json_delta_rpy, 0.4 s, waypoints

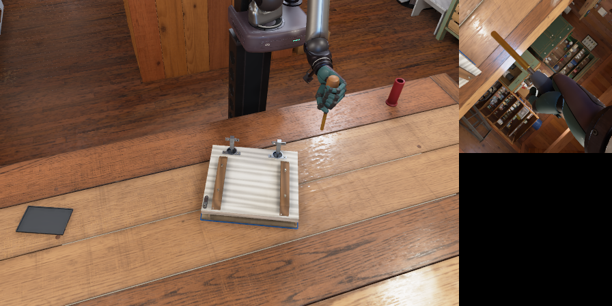R 582 -20 298, 70 -71 -9, 67 69 -27, 0, tips 35 62 104, 20 36 70, 5 35 71, -9 30 72, -21 29 71. Base. Camera 1365 -565 1087, -64 21 -74, 30 95 1

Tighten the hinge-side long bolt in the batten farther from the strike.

{"arm": {"position": {"x": 51.6, "y": -119.3, "z": -22.9}, "rotation": {"roll": -0.5, "pitch": 0.8, "yaw": -0.1}, "thumb": {"thumb_x": -0.1, "thumb_y": 2.1, "thumb_z": -1.5}, "index": {"index_x": 0.0, "index_y": 8.7, "index_z": -10.1}, "middle": {"middle_x": -2.8, "middle_y": 8.1, "middle_z": -20.9}, "ring": {"ring_x": -1.3, "ring_y": 11.0, "ring_z": -26.1}, "little": {"little_x": -1.0, "little_y": 9.3, "little_z": -25.8}}}
